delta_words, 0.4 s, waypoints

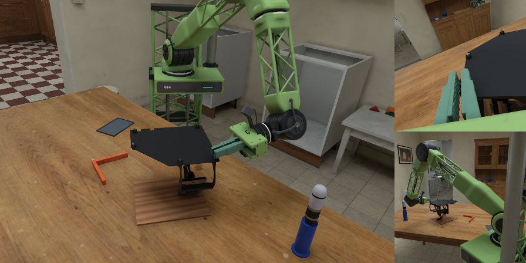R 60 422 647, -89 18 -42, -43 1 90, 6. Base. Camera 643, 3 48 88, 100 -5 0

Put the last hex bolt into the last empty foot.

R down 4 close 6 B500500500
